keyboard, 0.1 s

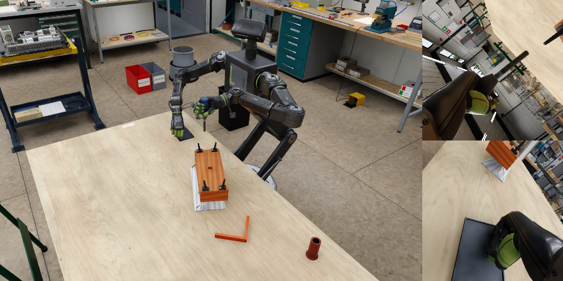R -162 1104 1653, 1 100 -4, 12 -4 -99, 1, tips 18 35 106, 18 59 108, 7 43 74, -10 40 66, -22 39 60. L -44 766 1321, -45 11 -89, 88 -15 -46, 0, tips 16 -43 124, 17 -52 123, 6 -42 78, -10 -39 74, -22 -37 72. Base. Camera 1103, 1 56 83, 100 -2 0

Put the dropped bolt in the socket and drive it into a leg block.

R> f1
